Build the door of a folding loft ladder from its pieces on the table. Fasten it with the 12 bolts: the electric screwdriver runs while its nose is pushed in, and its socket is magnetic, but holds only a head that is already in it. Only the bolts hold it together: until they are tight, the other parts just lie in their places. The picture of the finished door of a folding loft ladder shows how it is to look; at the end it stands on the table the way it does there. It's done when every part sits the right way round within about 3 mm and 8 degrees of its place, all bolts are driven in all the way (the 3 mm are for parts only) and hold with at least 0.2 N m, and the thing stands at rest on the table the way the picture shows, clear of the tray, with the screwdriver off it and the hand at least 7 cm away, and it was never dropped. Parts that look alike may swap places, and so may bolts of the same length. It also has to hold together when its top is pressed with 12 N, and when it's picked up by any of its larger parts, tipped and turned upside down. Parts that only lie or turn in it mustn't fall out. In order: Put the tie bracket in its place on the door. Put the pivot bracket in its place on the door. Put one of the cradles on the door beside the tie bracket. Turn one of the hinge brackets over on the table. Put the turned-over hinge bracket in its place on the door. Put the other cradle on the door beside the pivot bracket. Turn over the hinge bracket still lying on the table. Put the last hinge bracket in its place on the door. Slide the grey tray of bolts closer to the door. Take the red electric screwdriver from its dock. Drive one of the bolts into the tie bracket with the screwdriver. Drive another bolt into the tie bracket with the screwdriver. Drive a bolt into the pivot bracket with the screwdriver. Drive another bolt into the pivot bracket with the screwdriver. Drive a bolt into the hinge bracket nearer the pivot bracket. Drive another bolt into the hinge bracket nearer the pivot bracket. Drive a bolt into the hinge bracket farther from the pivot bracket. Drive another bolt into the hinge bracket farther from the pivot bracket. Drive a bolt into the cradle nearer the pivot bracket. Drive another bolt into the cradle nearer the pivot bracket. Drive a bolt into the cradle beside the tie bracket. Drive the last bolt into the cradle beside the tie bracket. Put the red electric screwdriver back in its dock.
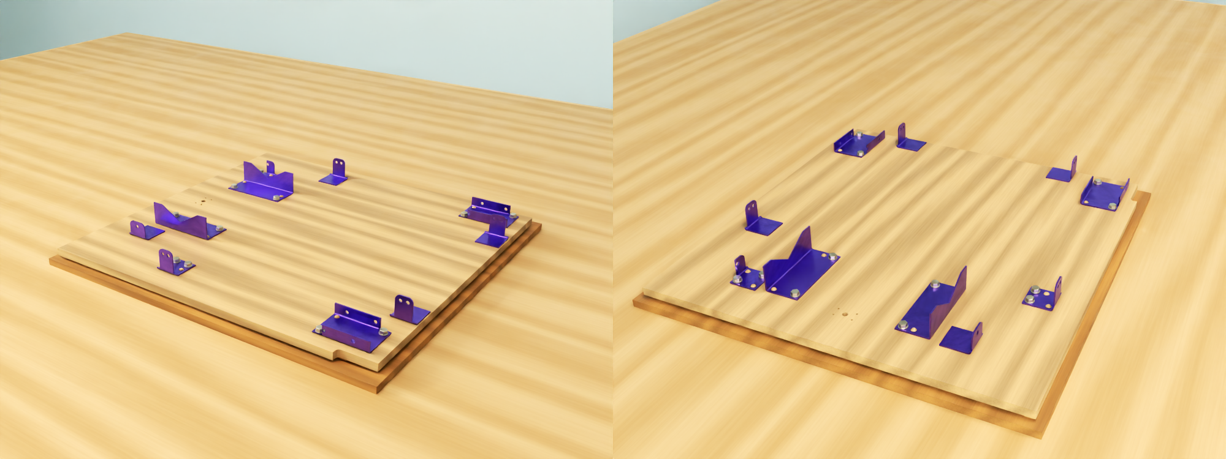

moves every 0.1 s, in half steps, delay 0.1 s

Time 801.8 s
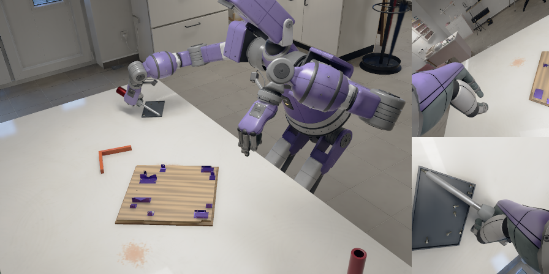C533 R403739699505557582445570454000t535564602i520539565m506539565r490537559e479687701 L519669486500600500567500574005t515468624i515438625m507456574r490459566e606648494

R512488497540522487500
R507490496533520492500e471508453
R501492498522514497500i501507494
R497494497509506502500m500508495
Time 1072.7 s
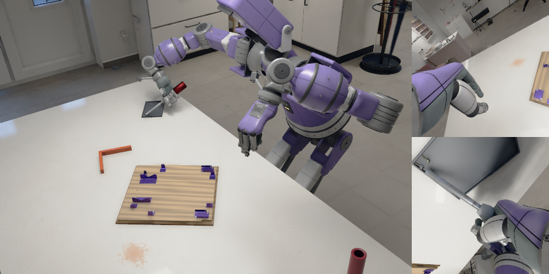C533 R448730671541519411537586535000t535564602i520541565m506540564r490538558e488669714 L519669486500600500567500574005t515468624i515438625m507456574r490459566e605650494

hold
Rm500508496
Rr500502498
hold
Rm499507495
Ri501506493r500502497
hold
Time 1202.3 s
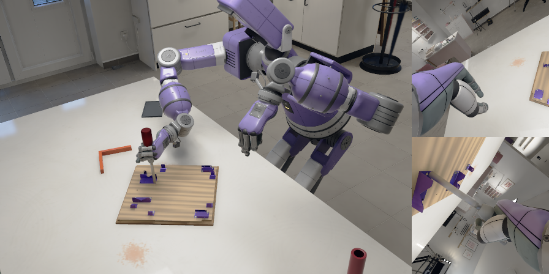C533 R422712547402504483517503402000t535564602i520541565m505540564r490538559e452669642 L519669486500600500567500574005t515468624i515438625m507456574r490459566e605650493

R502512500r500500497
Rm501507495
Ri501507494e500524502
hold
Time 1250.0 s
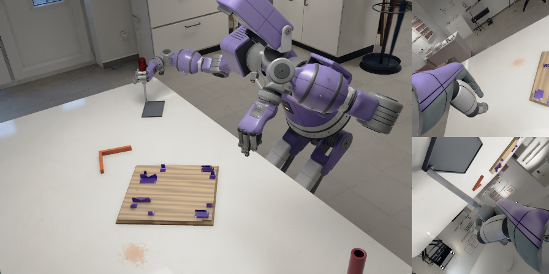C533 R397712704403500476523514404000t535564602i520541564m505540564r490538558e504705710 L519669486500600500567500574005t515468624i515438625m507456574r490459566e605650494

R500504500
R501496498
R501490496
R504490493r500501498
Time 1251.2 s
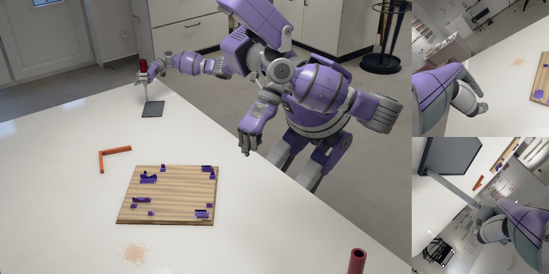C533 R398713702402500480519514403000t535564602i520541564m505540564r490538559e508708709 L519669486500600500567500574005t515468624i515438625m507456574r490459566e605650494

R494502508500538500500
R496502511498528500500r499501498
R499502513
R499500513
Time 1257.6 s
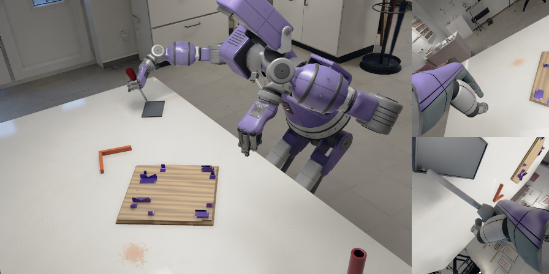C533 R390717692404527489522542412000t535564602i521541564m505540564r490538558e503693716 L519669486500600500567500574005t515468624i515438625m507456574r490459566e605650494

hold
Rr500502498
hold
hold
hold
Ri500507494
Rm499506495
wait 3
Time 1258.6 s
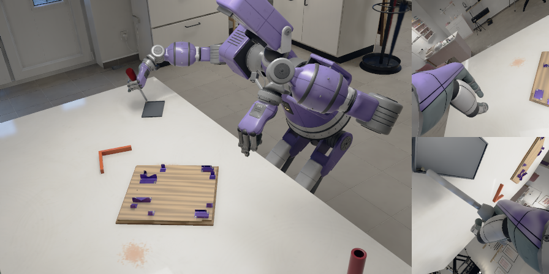C533 R390717692404527489522541412000t535564602i520541564m505540564r490538559e503693716 L519669486500600500567500574005t515468624i515438625m507456574r490459566e605650494

hold
Rm500507496
Rr500501498
Rm501507496
Ri501507495
hold
R500498502
R502496508496502501500
R505496511493504504500
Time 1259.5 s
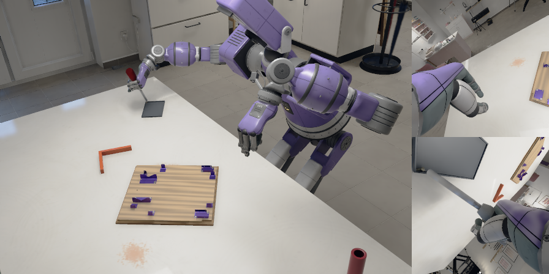C533 R390717692404527489522541412000t535564602i520541564m506540564r490538559e503693716 L519669486500600500567500574005t515468624i515438625m507456574r490459566e605650494

R506496517489504507500
R506492519490504509500
R509492521488504509500
R508492519487504507500i501506494
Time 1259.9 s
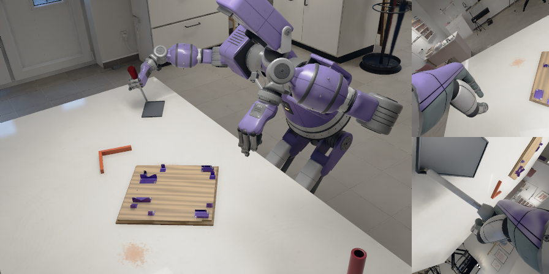C533 R391716695403521490517537409000t535564602i520541564m506540564r490538559e505697715 L519669486500600500567500574005t515468624i515438625m507456574r490459566e605650494

R507492521487506507500
R505492521488506509500r501501498
R507494521488504509500
R508492519488504509500
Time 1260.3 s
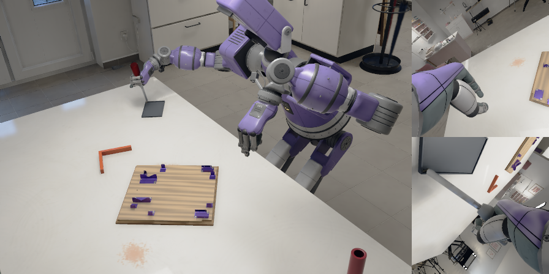C533 R393714699401514492512529405000t535564602i521541564m506540564r490538559e508702714 L519669486500600500567500574005t515468624i515438625m507456574r490459566e605650494

R510492518487504507500
R508492519487506507500
R507492521487506507500m499507496r499502498
R506494519489504507500
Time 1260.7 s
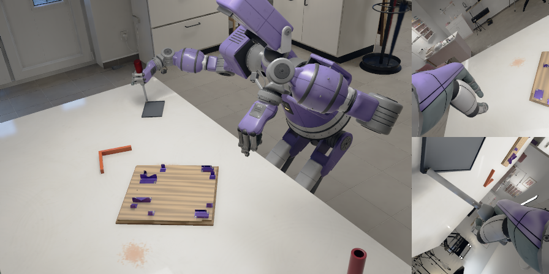C533 R395712704400507494507521402000t535564602i521541564m506540564r491538559e510706712 L519669486500600500567500574005t515468624i515438625m507456574r490459566e605650494

R506498515491502506500
R502500510495502503500
R501506504
R500506500
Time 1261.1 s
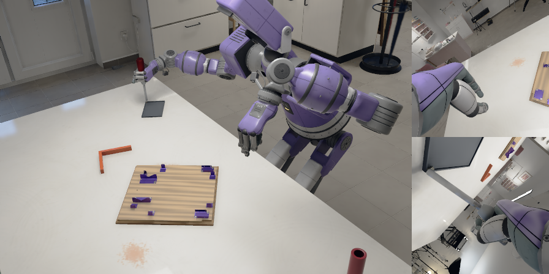C533 R396712707400502496504515401000t535564602i521541564m505540564r490538559e511709710 L519669486500600500567500574005t515468624i515438625m507456574r490459566e605650494

hold
R501496498r500501497
R501492496
R502490491m500506496
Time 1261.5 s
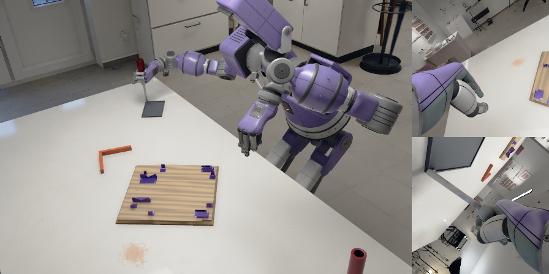C533 R396713707400502496504515401000t535564602i521541564m505540564r490538559e511709710 L519669486500600500567500574005t515468624i515438625m507456574r490459566e605650494

R503494487
R503500485
R502506491
R500508498m501507496
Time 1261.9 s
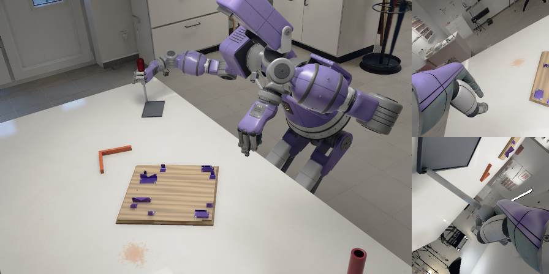C533 R396712705400502496504515401000t535564602i521541564m505540564r490538558e512709710 L519669486500600500567500574005t515468624i515438625m507456574r490459566e605650494

R500506500
R503502497
R509502496500506500500
R516502498500510500500r500502498
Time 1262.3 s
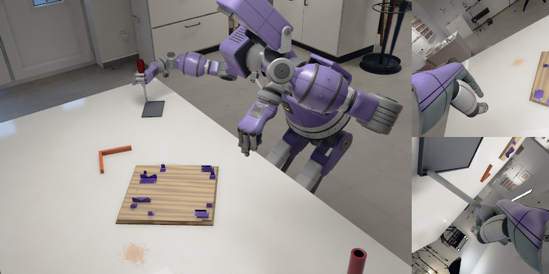C533 R396713704400502496504515401000t535564602i521541564m506540564r490537558e513710710 L519669486500600500567500574005t515468624i515438625m507456574r490459566e605650494

R523502503500516498500
R528502506500520498500m499507496
R532502505500522500500r499502498
R532500505500520500500
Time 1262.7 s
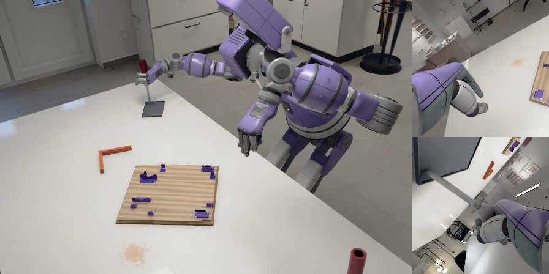C533 R400713705400503507493515401000t535564602i521541564m506540564r490538558e521712710 L519669486500600500567500574005t515468624i515438625m507456574r490459566e605650494

R530502505500520500500
R530502505498522500500
R532500505498522500500
R532500505500520500500
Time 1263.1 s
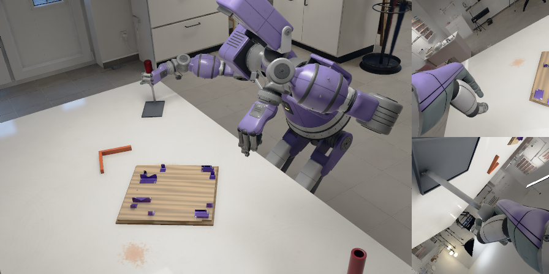C533 R407713707403502523478515404000t535564602i520541564m505540564r490538558e531712711 L519669486500600500567500574005t515468624i515438625m507456574r490459566e605650494

R530500505500520500500
R528500506500520500500r500501498
R526498504500518500500
R523496503500516500500m501507496e512388551
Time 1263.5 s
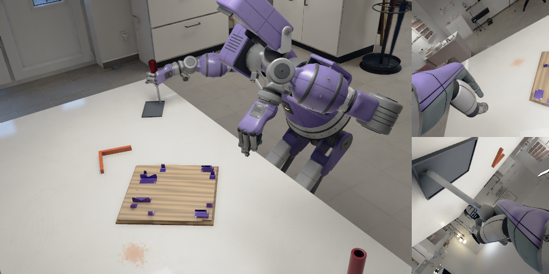C533 R414713708407502537464515408000t535564602i521541564m505540564r490538558e540705715 L519669486500600500567500574005t515468624i515438625m507456574r490459566e605650494

R519498504500512500500e499398541
R511502512e500452516
R503500514500502500500i501507494r500502498
R502500516
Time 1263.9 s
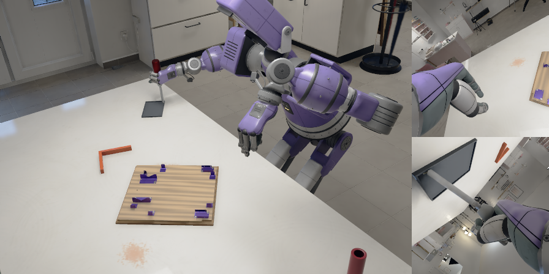C533 R418713710410502544456515411000t535564602i521541564m506540564r490538558e542688722 L519669486500600500567500574005t515468624i515438625m507456574r490459566e605650494

R503500512
R502500508m499506496
R501496504
R500492502
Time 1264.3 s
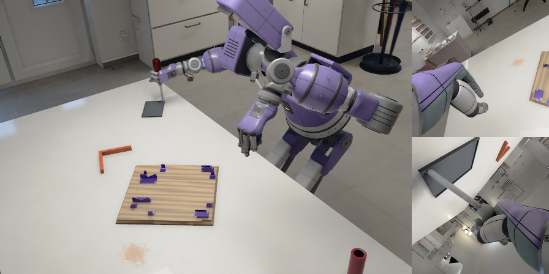C533 R418713712411501545456515411000t535564602i521541564m506540564r490538558e543693720 L519669486500600500567500574005t515468624i515438625m507456574r490459566e605650494

R502490500
R500488498
R500490498i500506494
hold
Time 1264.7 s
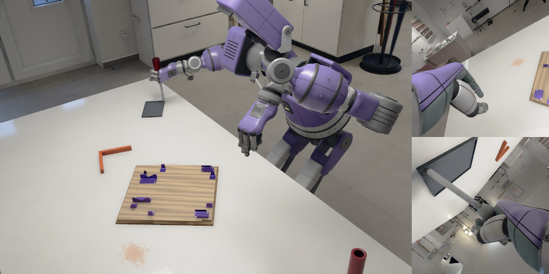C533 R418711712411502545456515411000t535564602i521541564m505540564r490538558e543689722 L519669486500600500567500574005t515468624i515438625m507456574r490459566e605650494

hold
hold
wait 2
R500500500498500500500r500501498
hold
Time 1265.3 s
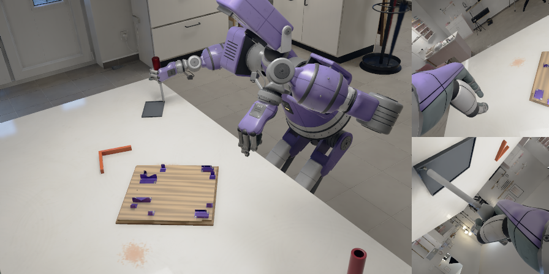C533 R418710712411502545456515411000t535564602i520541564m505540564r490538558e542687722 L519669486500600500567500574005t515468624i515438625m507456574r490459566e605650494

hold
hold
hold
Rm501506497
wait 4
Ri501506494
Rm499506496
hold
hold
hold
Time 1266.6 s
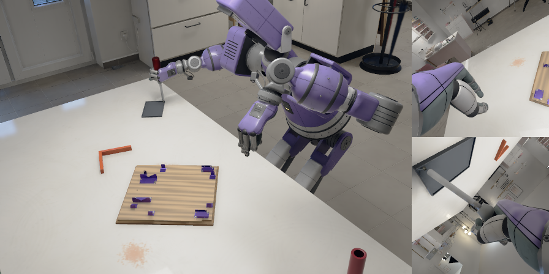C533 R418711712411501545456514411000t535564602i521541564m505540564r490538558e543689721 L519669486500600500567500574005t515468624i515438625m507456574r490459566e605650494

hold
hold
Rm500506497
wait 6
Rr500501499
hold
hold
hold
hold
Ri500506494
hold
hold
Rr499501498
hold
hold
Rr500501498
hold
hold
hold
hold
hold
Ri501506494
Rr500501497
hold
Rm501506496
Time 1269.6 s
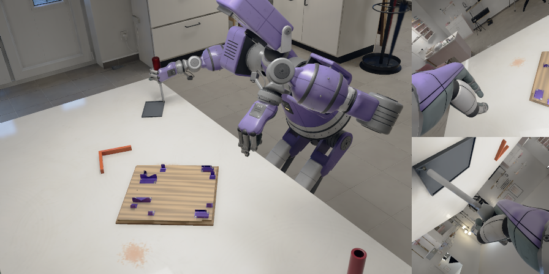C533 R418711712411501545456514411000t535564602i521541564m505540564r490537558e543689721 L519669486500600500567500574005t515468624i515438625m507456574r490459566e605650494

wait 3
Rr500502498
Rm499506496
hold
hold
Rm500506497
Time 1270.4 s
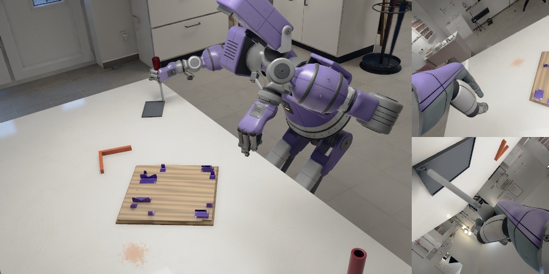C533 R418711712411501545456514411000t535564602i521541564m505540564r490538558e543689721 L519669486500600500567500574005t515468624i515438625m507456574r490459566e605650494

hold
hold
hold
hold
Rr500502499
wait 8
Rr499501498
hold
hold
hold
Rr500501498
Ri500506494
R499498502497500497500
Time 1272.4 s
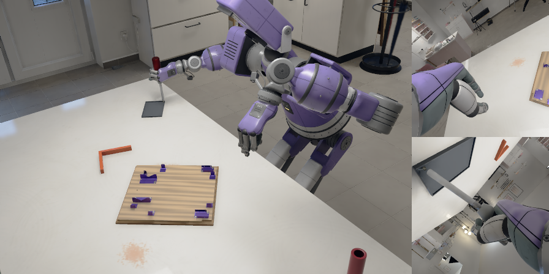C533 R418711712411501545456514411000t535564602i521541564m506540564r490538558e543689721 L519669486500600500567500574005t515468624i515438625m507456574r490459566e605650494

R495498505496500493500
R484498502499498486500e462426523
R474502494503498477500e436388527
R473504490507498476500 Le498504499
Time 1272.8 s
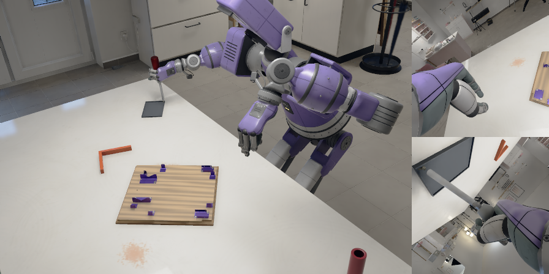C533 R416711712411506544457515411000t535564602i520541564m505540564r490538558e540682724 L519669486500600500567500574005t515468624i515438625m507456574r490459566e605650494

R479510488508498480500
R483510488509498484500e451442501
R483502490507500486500e460458497
R486508491507500484500 Le500500500
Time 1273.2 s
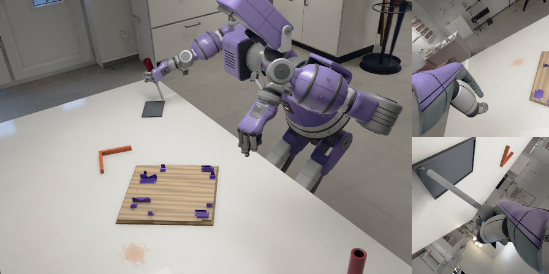C533 R411712710411516543462526412000t535564602i520541564m505540564r490538558e527664726 L519669486500600500567500574005t515468624i515438625m507456574r490459566e605651493

R485508487509498484500e473492498
R483506488509498484500r501501498e477504499
R484512485509498484500e475508498
R487510487507498486500i501506494
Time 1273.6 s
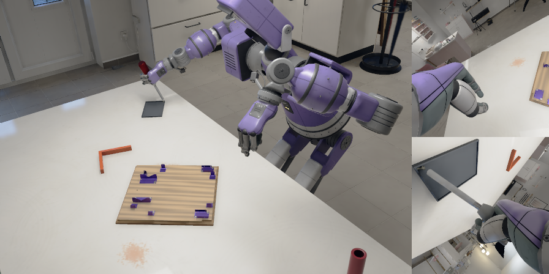C533 R408715708413523544465536413000t535564602i520541564m505540564r490538558e521662726 L519669486500600500567500574005t515468624i515438625m507456574r490459566e605651493

R494508493r500501498e487502499
R500506498m499505497
hold
hold
